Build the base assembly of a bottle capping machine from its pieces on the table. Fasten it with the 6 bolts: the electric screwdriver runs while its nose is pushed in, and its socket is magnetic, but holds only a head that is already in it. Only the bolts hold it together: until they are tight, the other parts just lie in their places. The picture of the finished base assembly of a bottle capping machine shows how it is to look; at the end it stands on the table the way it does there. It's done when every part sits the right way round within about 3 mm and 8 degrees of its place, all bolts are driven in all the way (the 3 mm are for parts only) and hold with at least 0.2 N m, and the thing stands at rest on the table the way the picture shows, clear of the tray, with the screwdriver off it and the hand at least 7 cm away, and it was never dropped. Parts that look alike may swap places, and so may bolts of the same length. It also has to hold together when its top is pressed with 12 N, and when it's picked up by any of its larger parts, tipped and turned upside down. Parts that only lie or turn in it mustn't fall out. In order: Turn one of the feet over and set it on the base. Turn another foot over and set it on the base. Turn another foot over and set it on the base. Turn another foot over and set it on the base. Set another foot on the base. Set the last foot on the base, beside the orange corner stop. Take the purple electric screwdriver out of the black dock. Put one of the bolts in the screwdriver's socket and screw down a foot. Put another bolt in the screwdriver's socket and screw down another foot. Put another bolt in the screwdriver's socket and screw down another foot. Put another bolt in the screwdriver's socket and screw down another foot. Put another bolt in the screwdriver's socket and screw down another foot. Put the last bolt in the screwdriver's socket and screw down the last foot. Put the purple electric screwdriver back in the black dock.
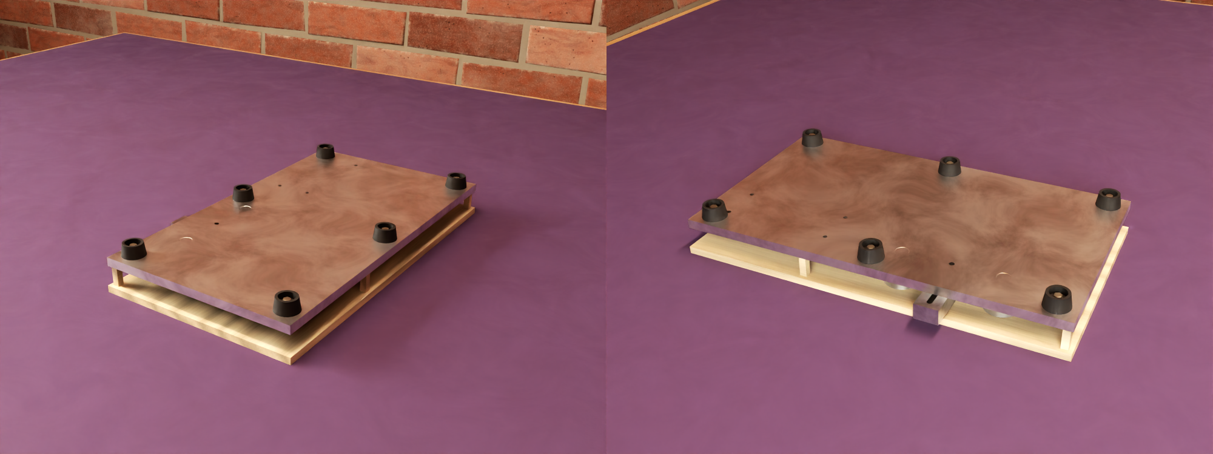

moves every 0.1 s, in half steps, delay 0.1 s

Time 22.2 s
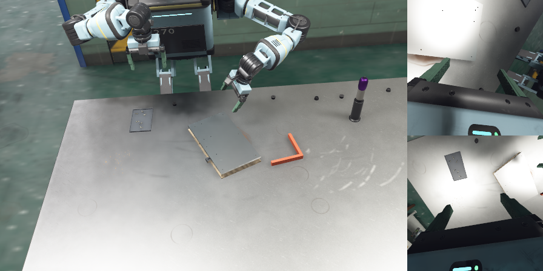C545 R432732576500600500600500502110e365704603 L507791590460591509465475590110e581740642

L543504477489516469500
L541500478490514472500
L534498482492512476500e494482486
L532496483493510478500
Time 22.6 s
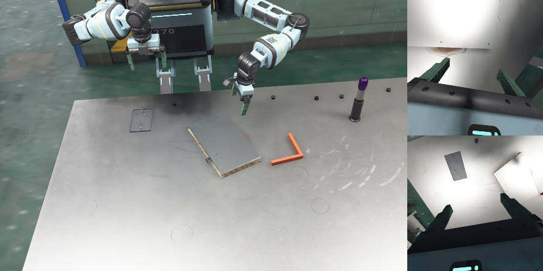C545 R432732576500600500600500502110e365704603 L517792585483598504473491596110e580737639

L526496484494508481500
L519496490497506485500
L514496491497504489500
L509498496
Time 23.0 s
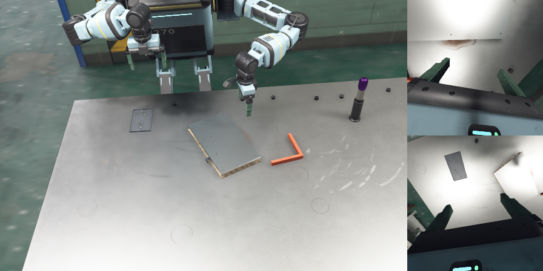C545 R432732576500600500600500502110e365704603 L523791582497600501479499598110e579734636

hold
hold
L500500500
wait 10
R500502500500500500460
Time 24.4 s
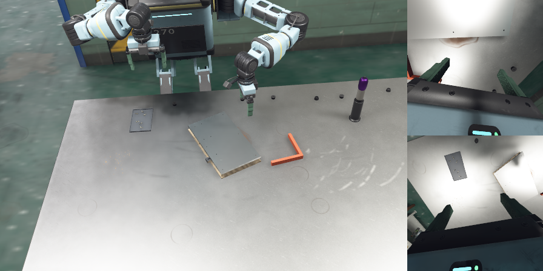C545 R432732576500600500600500502110e365704603 L524791581499600500480500598110e579734636

R501510507500508500460e494496503
R501524516500516500460e485488508 Le499494497
R505542530500530500460e479484510 L500498500
R508556540500542500460e479490510 Le498492499
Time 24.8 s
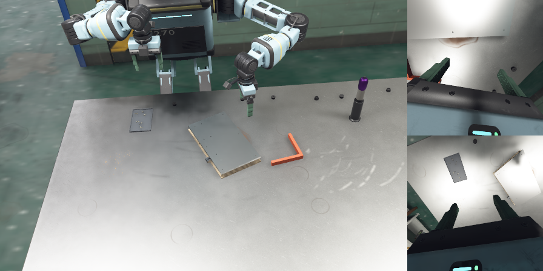C545 R432735577499600500600501496073e364703604 L524791581499600500480500598110e579734636

R510578546500548500473
R512580547500552500500
R511574548500554500500
R510580550501554498500
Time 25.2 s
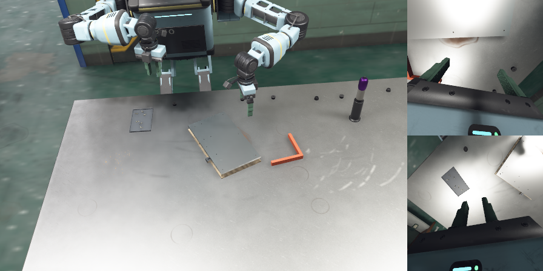C545 R434750587499600499592500461031e360704605 L524791581499600500480500598110e579733636

R512580547501552498500
R515580546500552500500
R515578548500552500500
R513578549500554500500
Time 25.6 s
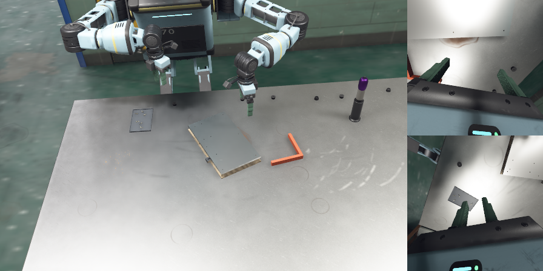C545 R437768598499600500570500428031e360712603 L524791581499600500480500598110e579733636

R511578548500554500500
R512580547500554500500 L500500500
R511582548500554500500
R510580550498552499500
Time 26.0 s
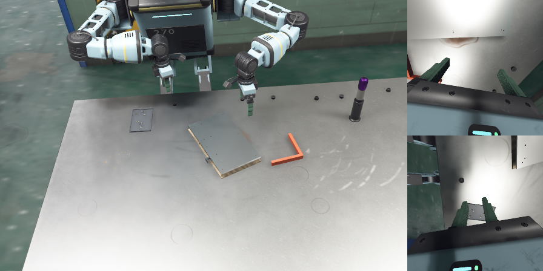C545 R440785608499600500535500406031e364721601 L524791581499600500480500598110e579733636

R510576550499550497500
R510570546501548498500
R508554536500538500500
R504536522500524500500
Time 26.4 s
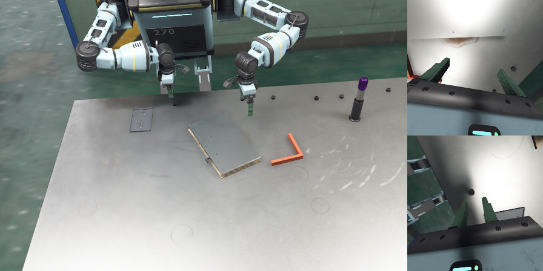C545 R442801618500600499501499400031e369733601 L524791581499600500480500598110e579733636

R503518513500512500500
hold
hold
hold
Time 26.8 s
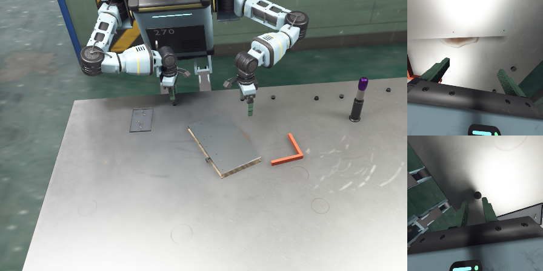C545 R443807623500600500485499401031e370738601 L524791581499600500480500598110e579733636

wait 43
R501504498
R502512496
R500520496
R501528494
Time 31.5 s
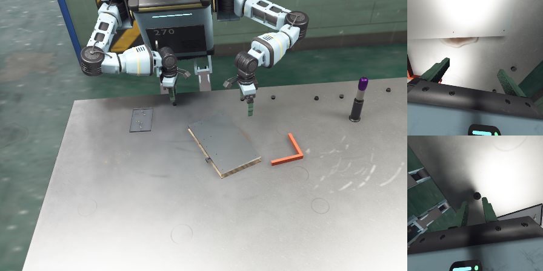C545 R443808622500600499485499401031e370738601 L524791581499600500480500598110e579733636

R501530494
R500526496
R499520497e502504501
R500514500
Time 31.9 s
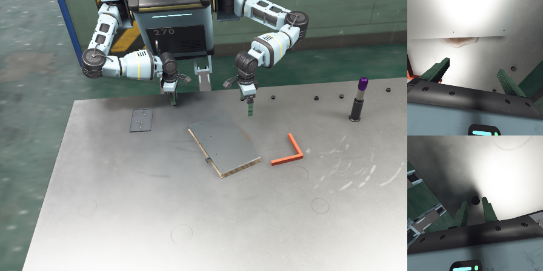C545 R443815621500600500485500401031e370742602 L524791581499600500480500598110e579733636

R502506501
hold
R500500500
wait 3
R500502500
hold
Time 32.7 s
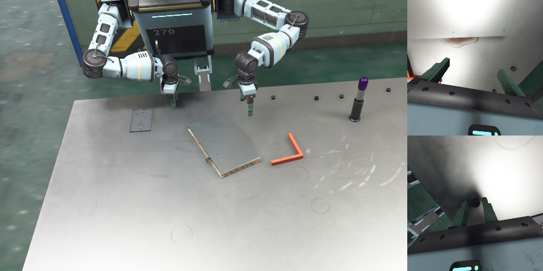C545 R443816621500600499485499401031e371742602 L524791581499600500480500598110e579733636

R500502500
hold
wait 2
R500500500500500500497
hold
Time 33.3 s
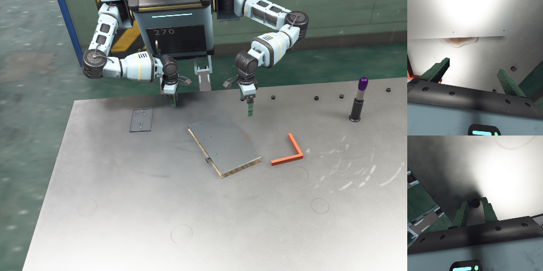C545 R443817621500600500485499401031e371742602 L524791581499600500480500598110e579733636

R500500500500500500497
hold
R500500500500500500497
hold
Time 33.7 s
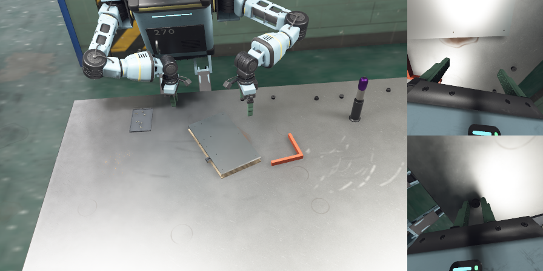C545 R443817621500600500485499401026e371742602 L524791581499600500480500598110e579733636

R500500500500500500497
hold
R500500500500500500497
hold
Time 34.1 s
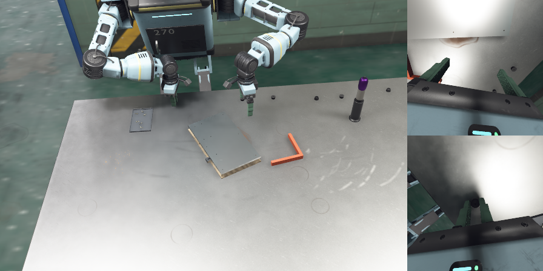C545 R443817621500600499485499401020e371742602 L524791581499600500480500598110e579733636

hold
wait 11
L500500500500502500460
R500494500 L490500502500502504460
R500486500 L474498502499502515460
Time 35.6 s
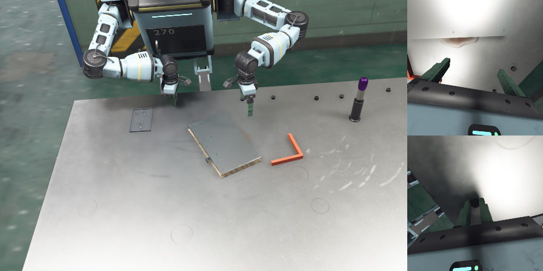C545 R443817621500600499485499401019e371742602 L524791581499600500480500598102e579733636

R500474500 L450494501499502533460
R501462498 L426492500497504550460
R503456490500500491500 L409490498496506561470
R505456482499498479500 L399486500496508565500
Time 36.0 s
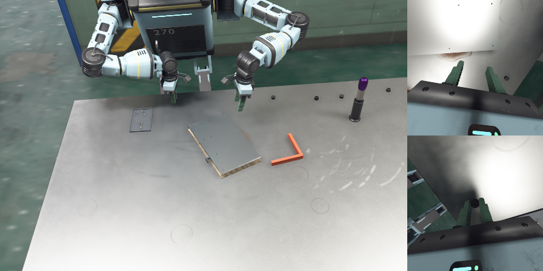C545 R443811621500600499485499401019e370739601 L513790582476597499483497598044e580735638

R506458467500496464500 L394482500495508567500
R508462454502494449500 L394480500494506569500
R507464447501494437500e383510552 L396478500493504571500e491552509
R506462445500492435500 L400476502491504570500
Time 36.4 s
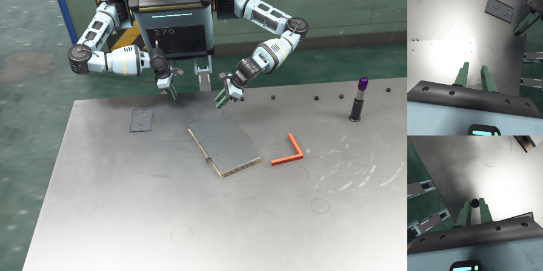C545 R445802614526597500488503401019e354738606 L491786581432574498491494599029e579744640

R505460446498492434500 L403474504491504570500
R503458445497494431500 L406474503491504570500
R501460446497496436500 L419478501491500561500
R500462448496498442500e465556554 L433482499493498548500
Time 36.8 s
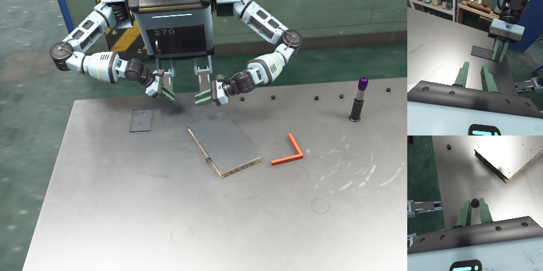C545 R446793602569572502497506400019e334742619 L470781582405530498497497600029e573760642

R500464453497498445500 L444488500495500536500
R498466452497498445500 L455492499497500523500
R499464450495498444500 L465496498498500512500
R503466454496498446500 L474498498
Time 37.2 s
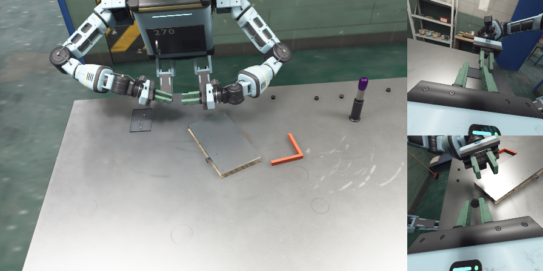C545 R445785591593537502501504400019e329756630 L457778582400503497497500600029e562775643

R509468462496498451500 L482500500
R518476473498500465500 L491498500
R525488486498500481500 L497500501
R524494497500500491500
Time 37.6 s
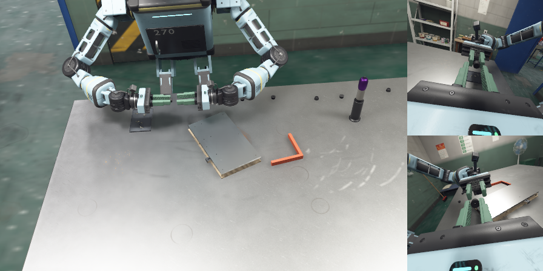C545 R447778582600504503503500400019e337772635 L453777582400501497497500600029e559776641

R518498500
R511500501
hold
hold
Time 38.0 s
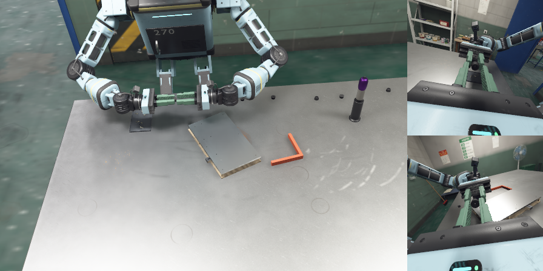C545 R451777582600500503503500400019e341775634 L453777582400501497497500600029e559776641

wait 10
L497500501
L495500502
L491500500
L491500500
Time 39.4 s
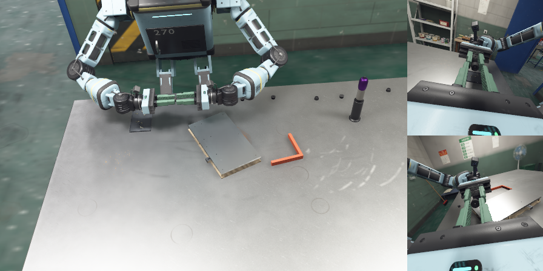C545 R451778582600500503503500400019e341775634 L452777582400501497497500600029e559776641

L491500500
L491500500
L500500500
hold
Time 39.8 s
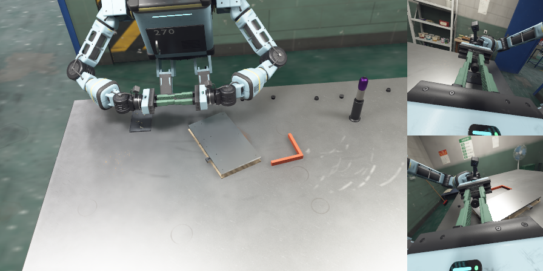C545 R451777582600500503503500400019e340775634 L451777582400501497497500600029e558777640

L502500501
hold
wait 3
L500500500500500500497
hold
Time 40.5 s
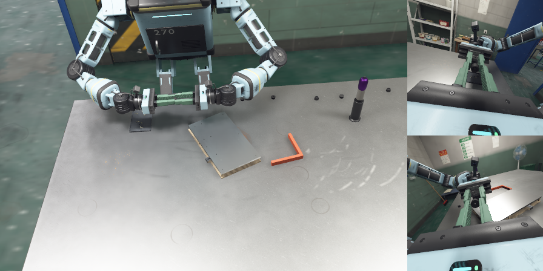C545 R451778582600500503503500400019e341775634 L451777582400501497497500600029e558777641

hold
L500500500500500500497
hold
L500500500500500500497
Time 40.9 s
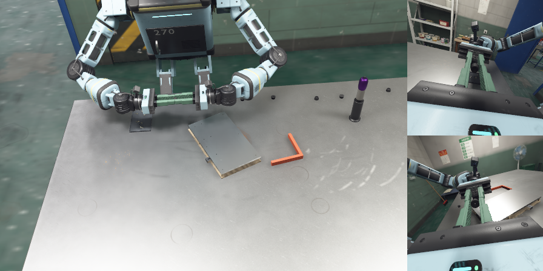C545 R451778582600500503503500400019e341775634 L451777582400501497497500600023e558777641

hold
L500500500500500500497
hold
hold
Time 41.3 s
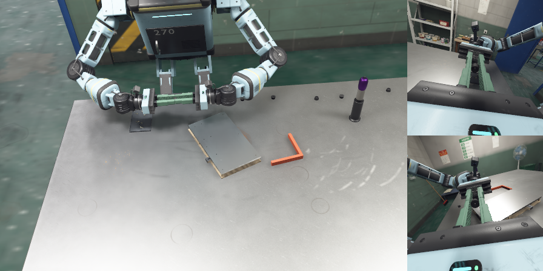C545 R451777582600500503503500400019e341775634 L451777582400501497497500600018e558777641

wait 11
R500500500500500500513
hold
hold
hold
hold
hold
hold
hold
R498500499
R491500500
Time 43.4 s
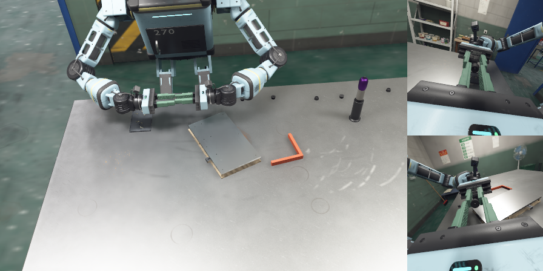C545 R451777582600500503503500400032e341775634 L451777582400501497497500600018e558777641

R482500500 L503500499
R467500499499500502500 L508502497501500498500
R449502498501500507500 L515506492502500492500
R436508498502500519500 L524514481504500475500
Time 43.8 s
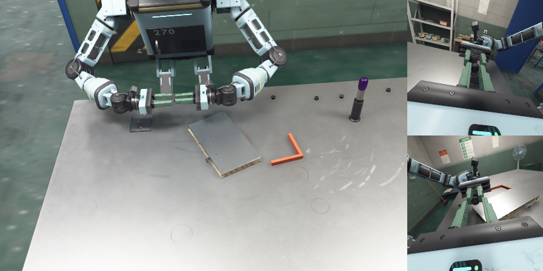C545 R447777582600501503503500400032e338774636 L452777582400501497497500600018e558776641

R428514496503500533500 L530522468506500458500
R423522496506500550500 L536530456507498443500
R418524494505502564500 L540536449509498430500
R412526493504504570500 L544538446509496426500
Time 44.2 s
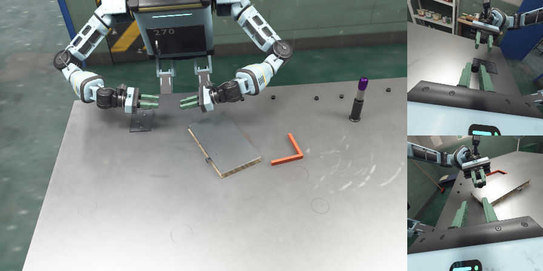C545 R431781581597525503502503400032e326761637 L458782575405530497496497600018e563763633

R408526491504504570500 L544538446508494428500
R406524490504504570500 L545536444508494428500
R405522492504504572500 L545534442509494426500
R403522493504506572500e499448484 L548532446506492427500
